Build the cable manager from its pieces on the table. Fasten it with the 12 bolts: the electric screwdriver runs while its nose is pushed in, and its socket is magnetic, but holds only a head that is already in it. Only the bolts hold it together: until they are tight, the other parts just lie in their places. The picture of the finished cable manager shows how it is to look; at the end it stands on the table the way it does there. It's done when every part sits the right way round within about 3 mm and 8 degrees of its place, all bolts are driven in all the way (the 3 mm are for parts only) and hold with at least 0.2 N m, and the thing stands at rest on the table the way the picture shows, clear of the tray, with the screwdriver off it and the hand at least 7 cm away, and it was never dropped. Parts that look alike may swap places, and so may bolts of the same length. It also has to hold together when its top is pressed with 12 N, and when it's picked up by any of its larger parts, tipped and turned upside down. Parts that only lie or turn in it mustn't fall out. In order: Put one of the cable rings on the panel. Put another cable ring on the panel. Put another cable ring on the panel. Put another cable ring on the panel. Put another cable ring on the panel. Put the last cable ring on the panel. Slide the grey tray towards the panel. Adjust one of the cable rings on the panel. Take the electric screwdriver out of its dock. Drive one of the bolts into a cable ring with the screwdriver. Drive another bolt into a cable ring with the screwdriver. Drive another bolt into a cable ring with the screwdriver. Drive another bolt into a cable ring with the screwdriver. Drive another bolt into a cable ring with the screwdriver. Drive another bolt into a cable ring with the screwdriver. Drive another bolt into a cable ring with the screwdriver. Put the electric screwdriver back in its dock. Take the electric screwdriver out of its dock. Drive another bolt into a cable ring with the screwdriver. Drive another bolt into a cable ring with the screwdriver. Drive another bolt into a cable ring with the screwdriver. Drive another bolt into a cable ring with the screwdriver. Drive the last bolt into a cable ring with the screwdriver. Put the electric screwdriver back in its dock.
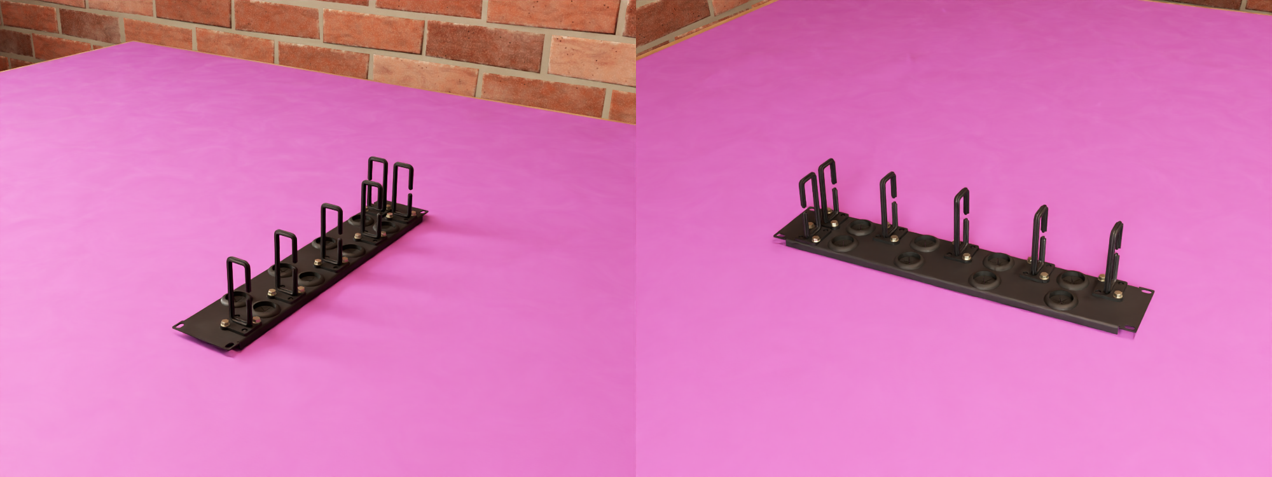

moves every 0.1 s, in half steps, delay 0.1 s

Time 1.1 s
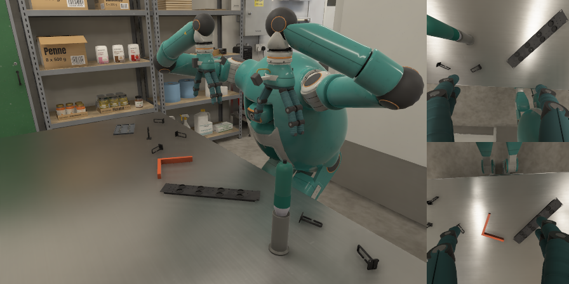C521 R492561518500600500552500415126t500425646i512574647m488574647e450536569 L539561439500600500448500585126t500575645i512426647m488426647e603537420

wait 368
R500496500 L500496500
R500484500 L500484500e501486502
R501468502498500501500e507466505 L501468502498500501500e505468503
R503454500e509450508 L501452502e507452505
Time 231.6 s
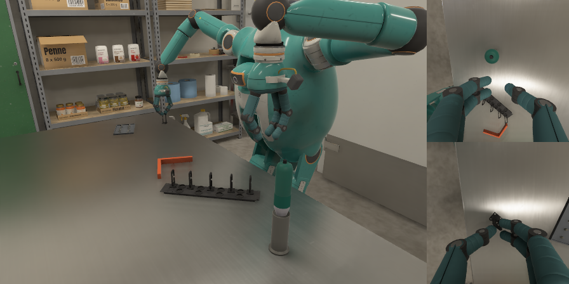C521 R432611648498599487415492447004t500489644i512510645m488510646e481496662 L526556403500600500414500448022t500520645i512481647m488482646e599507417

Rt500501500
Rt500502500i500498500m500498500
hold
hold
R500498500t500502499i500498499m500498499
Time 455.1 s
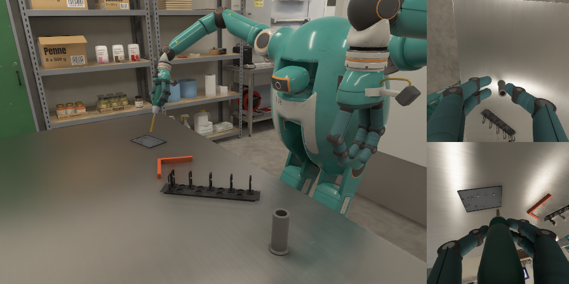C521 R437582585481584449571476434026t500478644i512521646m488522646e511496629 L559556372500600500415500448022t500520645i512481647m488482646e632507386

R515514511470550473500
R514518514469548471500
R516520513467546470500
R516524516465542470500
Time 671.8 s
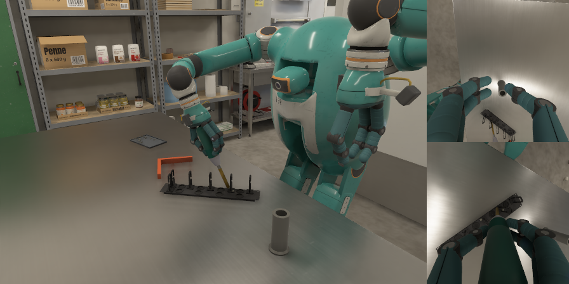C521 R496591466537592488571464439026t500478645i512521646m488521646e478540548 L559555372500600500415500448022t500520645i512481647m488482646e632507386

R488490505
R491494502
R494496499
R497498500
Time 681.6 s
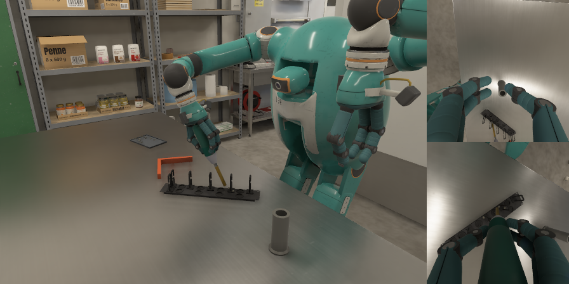C521 R494590466537592488571464439026t500478645i512521646m488521646e478539548 L559556372500600500415500448022t500520645i512481647m488482646e632507386

R510482500502500509500
R519466498504500517500
R526452497505500525500e494454484
R527438501506500529500
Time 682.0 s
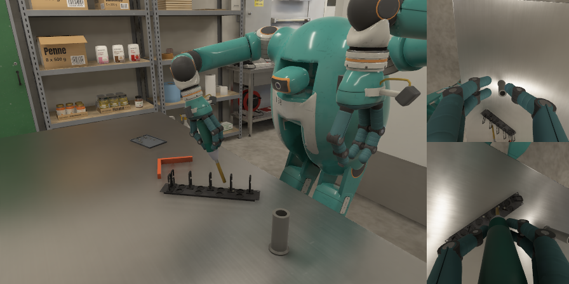C521 R497584466525596491575474439026t500478645i512521646m488521646e477533546 L559556372500600500415500448022t500520645i512481647m488482646e632507386

R519436513506500526500
R501446533504498520500
R481462552503498513500
R462478570502498509500
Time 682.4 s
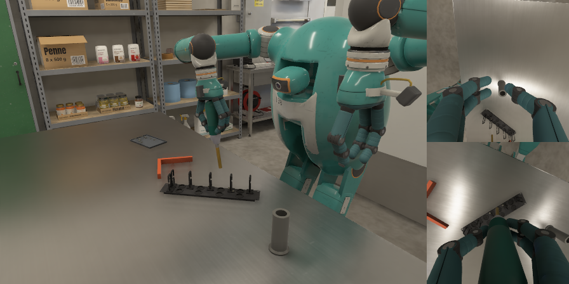C521 R498574471510599493578488439026t500478645i512521646m488521646e476525546 L559556372500600500415500448022t500520645i512481647m488482646e632507386

R448486582501496504500
R446492586501496502500e493486592
R448494584501496502500
R449496583500496503500
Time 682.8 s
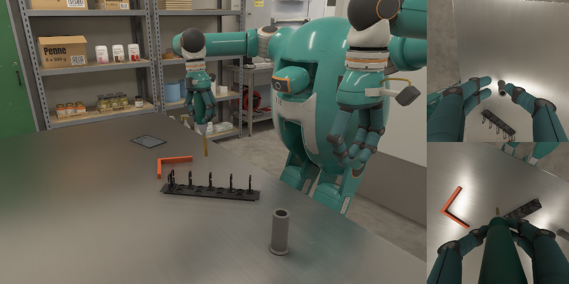C521 R488571488507600494580491440026t500478645i512521646m488521646e474522563 L559555372500600500415500448022t500520645i512481647m488482646e632507386

R448500584500494503500
R445500584
R442500581501496502500
R445504581501496502500
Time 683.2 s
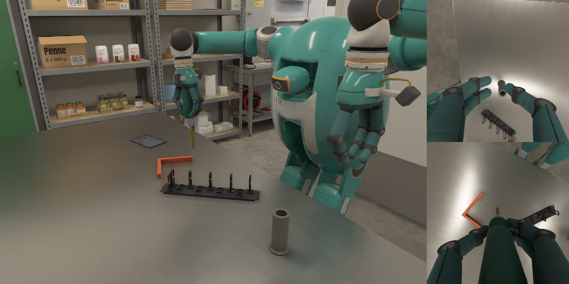C521 R476571506506600494582492443026t500478645i512521646m488521646e475520582 L559556372500600500415500448022t500520645i512481647m488482646e632507386

R448506582501494502500
R448504582500494503500e525480568
R447504583501496504500
R448508584503496503500
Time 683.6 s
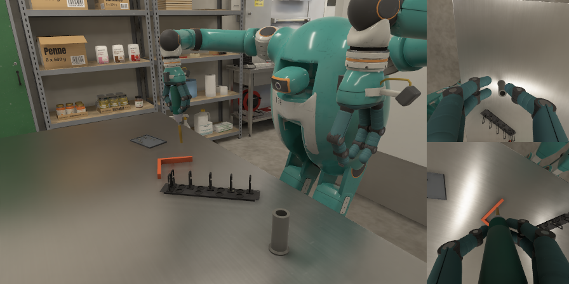C521 R463573526504600494584493447026t500478645i512521646m488521646e482516601 L559556372500600500415500448022t500520645i512481647m488482646e632508386

R447508583500494503500
R447510583500494503500
R445508581500494503500
R444508580501494502500
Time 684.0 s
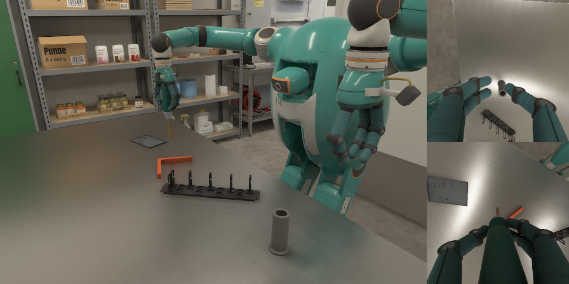C521 R453575542503600494586494450026t500478645i512521646m488521646e487514610 L559556372500600500415500448022t500520645i512481647m488482646e632507386

R445510581501494502500
R445514581500494503500
R447516580500494503500
R448516582503494503500e510494512
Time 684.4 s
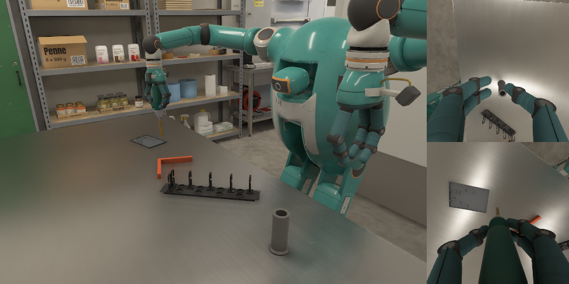C521 R439579561502600494589495455026t500478645i512521646m488521646e492513616 L559556372500600500415500448022t500520645i512481647m488482646e632507386

R450516580503494503500
R458518563500494503500
R466522544
R478526521501498502500
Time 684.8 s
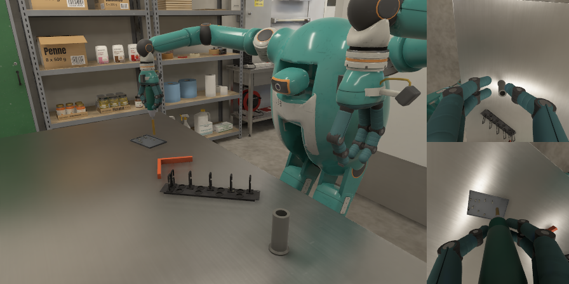C521 R431583574501600494591496458026t500478645i512521646m488521646e493513618 L559556372500600500415500448022t500520645i512481647m488482646e632508386

R485526504
R493518495
R496510493
Ri500477491
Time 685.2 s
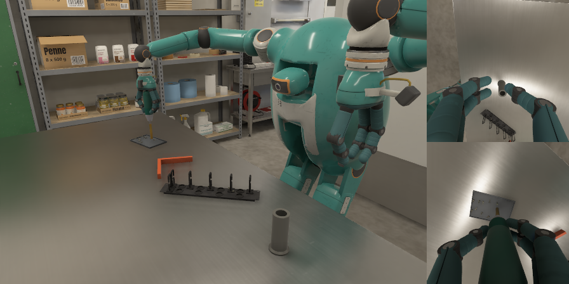C521 R428588575501600495591497458026t500478645i512521646m488521646e491516616 L559556372500600500415500448022t500520645i512481647m488482646e632508386

hold
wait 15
R501498502
R504500505
R508500509
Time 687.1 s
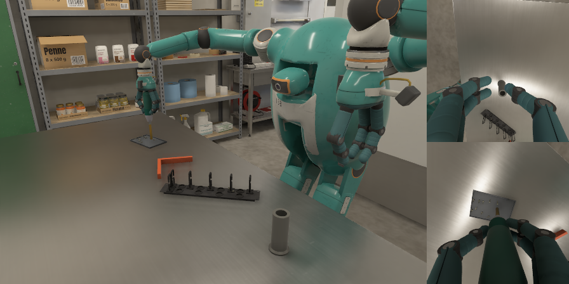C521 R428589575501600495591497458026t500478645i512521646m488521646e491517616 L559556372500600500415500448022t500520645i512481647m488482646e632508386

R510500515
R510502515
R508506509
R504506505
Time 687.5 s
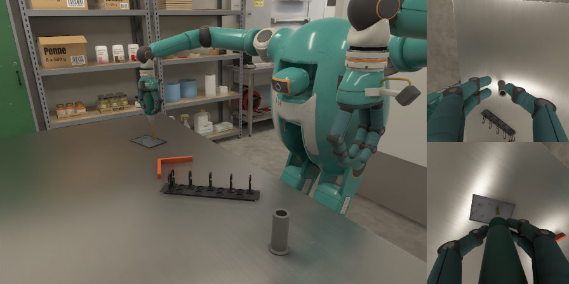C521 R430590578501600495591497458026t500478645i512521646m488521646e493516618 L559556372500600500415500448022t500520645i512481647m488482646e632508386

R501502502
R501502502
R501502502499502498500
R501502502499510498500
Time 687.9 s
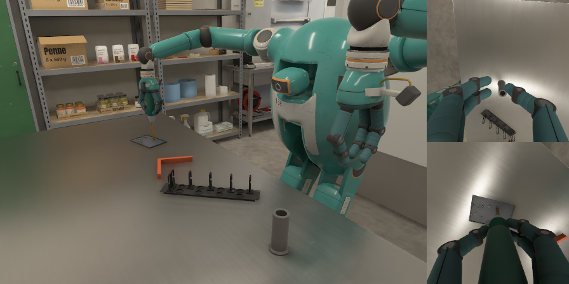C521 R430590578501600495591497458026t500478645i512521646m488521646e493516618 L559556372500600500415500448022t500520645i512481647m488482646e632508386

R500500500500530500500
R500500500500550500500
R501500502500566500500
R501500502500576500500
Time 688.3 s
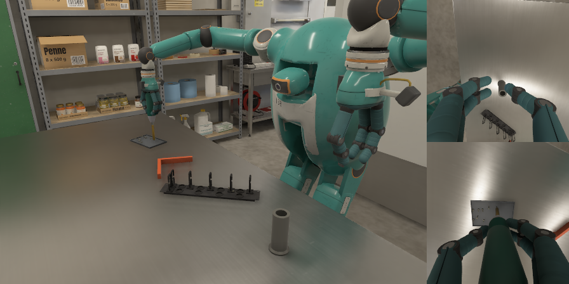C521 R430590579499600494576497435026t500478645i512521646m488521646e493515619 L559556372500600500415500448022t500520645i512481647m488482646e632508386

R501500502500582500500
R501498502500582500500
R500498500500582500500
R500498500500584500500
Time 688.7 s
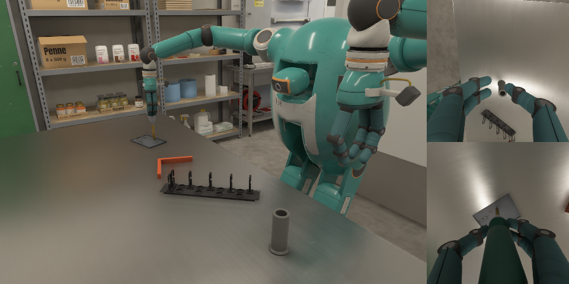C521 R430590579496600496526497404026t500478645i512521646m488521646e494514620 L559556372500600500415500448022t500520645i512481647m488482646e632508386

R502498499500584500500
R502498499500582500500
R502498499500582500500
R500498500500584500500
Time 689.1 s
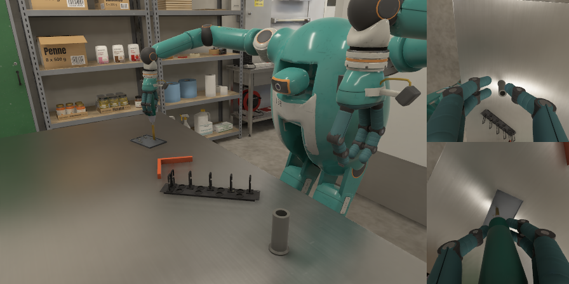C521 R430590579495600499466498406026t500478645i512521646m488521646e494514620 L559556372500600500415500448022t500520645i512481647m488482646e632508386

R501498502500582500500
R502498499498584501500
R502498499498584501500
R502500499500582500500
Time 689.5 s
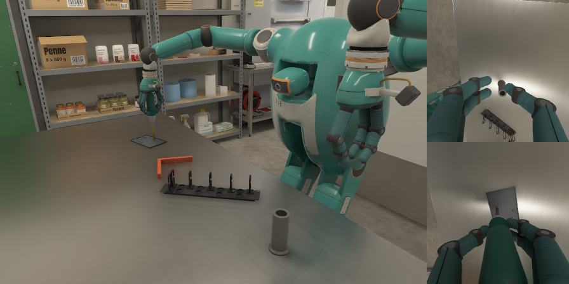C521 R431590579495600502417497444026t500478645i512521646m488521646e494515619 L559556372500600500415500448022t500520645i512481647m488482646e632508386

R502500499500582500500
R502498499500582500500
R502498499500584500500
R500498497500574500500
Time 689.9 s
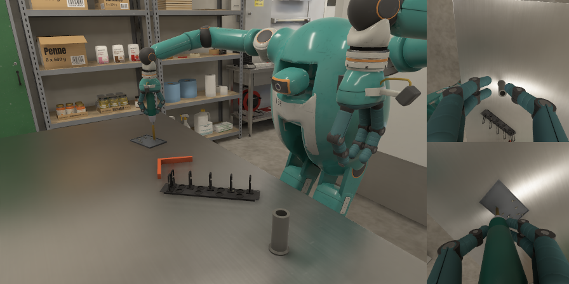C521 R431590579498600505400498501026t500478645i512521646m488521646e493516618 L559556372500600500415500448022t500520645i512481647m488482646e632508386

R499498493500552500500
R500498490500532500500
R500498490500522500500
R500498487500518500500
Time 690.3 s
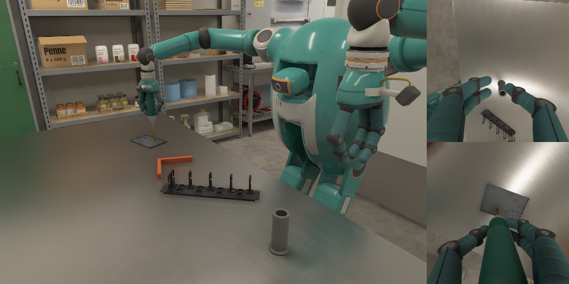C521 R431590577500600506407498536026t500478645i512521646m488521646e491517617 L559556372500600500415500448022t500520645i512481647m488482646e632508386

R501498476500512500500
R500498466500506500500
R501498460
R500498459
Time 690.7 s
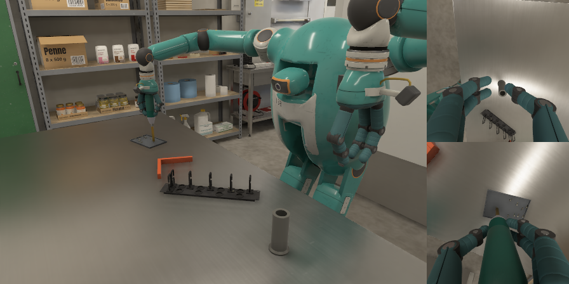C521 R431590572500600506410498543026t500478645i512521646m488521646e489519614 L559556372500600500415500448022t500520645i512481647m488482646e632508386

R501498460
R500498466
R501498476
R500498484
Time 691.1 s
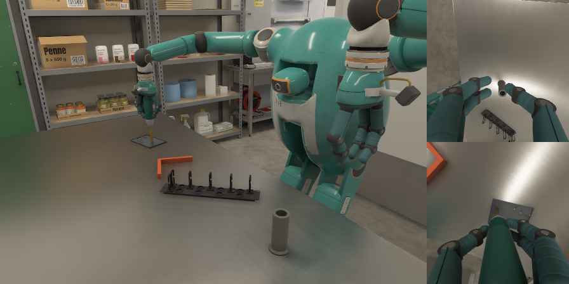C521 R431590564500600506410498543026t500478645i512521646m488521646e487521610 L559556372500600500415500448022t500520645i512481647m488482646e632508386

hold
hold
R500498500
hold
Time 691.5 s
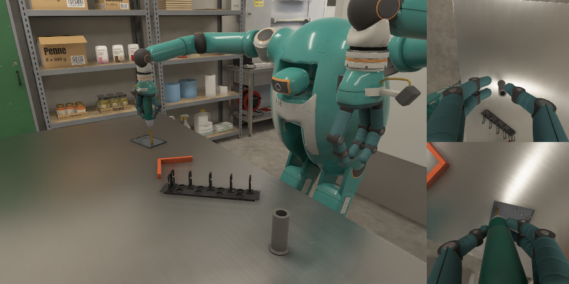C521 R431590563500600506410498543026t500478645i512521646m488521646e486522609 L559556372500600500415500448022t500520645i512481647m488482646e632508386

Re508584501
hold
hold
hold
